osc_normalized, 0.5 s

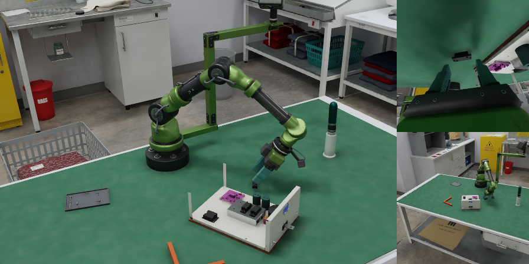R 327 197 48, -32 -47 -82, 82 -57 0, 60. Camera 1417 -569 905, -79 40 -46, 47 88 -4

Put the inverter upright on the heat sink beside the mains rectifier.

[0.000, -0.005, -0.151, 0.000, 0.000, 0.000, -0.28]
